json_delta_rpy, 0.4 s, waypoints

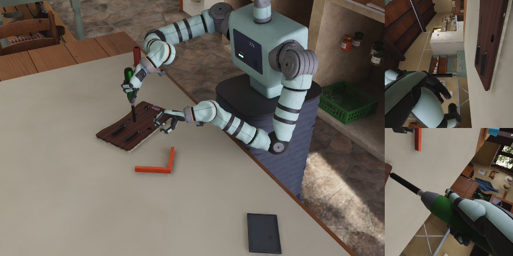R 626 -71 260, 66 -59 -47, 58 79 -18, 0, tips 57 79 66, 17 28 69, 4 21 56. L 534 39 109, 81 9 -58, -40 81 -43, 4, tips 15 -27 90, 15 -52 91, 5 -36 62. Base. Camera 1012 1149 1003, -40 -70 -59, -87 49 0

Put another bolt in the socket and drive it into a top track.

{"right": {"position": {"x": 58.7, "y": -56.8, "z": -41.1}, "rotation": {"roll": 0.8, "pitch": 0.3, "yaw": 8.0}, "thumb": {"thumb_x": -2.7, "thumb_y": 0.2, "thumb_z": 2.0}, "index": {"index_x": 0.1, "index_y": -1.3, "index_z": -5.7}, "middle": {"middle_x": 0.3, "middle_y": 3.8, "middle_z": -5.8}}, "left": {"position": {"x": 31.8, "y": -5.1, "z": -17.1}, "rotation": {"roll": -15.4, "pitch": 18.9, "yaw": 6.2}, "thumb": {"thumb_x": -0.3, "thumb_y": 0.4, "thumb_z": 0.0}, "index": {"index_x": -0.1, "index_y": -0.1, "index_z": 0.0}, "middle": {"middle_x": -0.1, "middle_y": 0.0, "middle_z": 0.1}}, "base": {"forward": 0.2, "left": 0.1, "turn_left": 0.0}}
